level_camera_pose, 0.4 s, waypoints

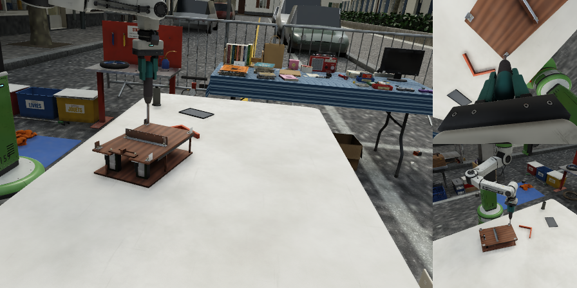R -223 248 1252, 0 100 0, -82 0 -57, 32. Base. Camera 1266, 2 36 93, 100 -7 0
R444562563500600500418500443032 B500500500

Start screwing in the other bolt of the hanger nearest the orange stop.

R444562563500600500418500443000
